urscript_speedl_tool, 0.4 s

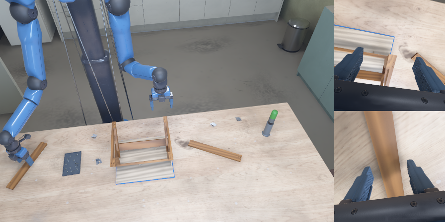R -832 1253 771, 0 100 1, 95 0 -31, 65. L -57 1040 978, 0 100 0, 99 0 13, 94. Base. Camera 2051, -2 74 67, 100 3 0

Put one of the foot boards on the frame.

speedl(in_tool([0.000, -0.002, 0.016, 0.00, 0.00, 0.00]), a=5) # right
rq_move(79) # right
speedl(in_tool([0.000, 0.000, 0.000, 0.00, 0.00, 0.00]), a=5) # left
rq_move(0) # left
set_base([0.000, 0.000, 0.000])
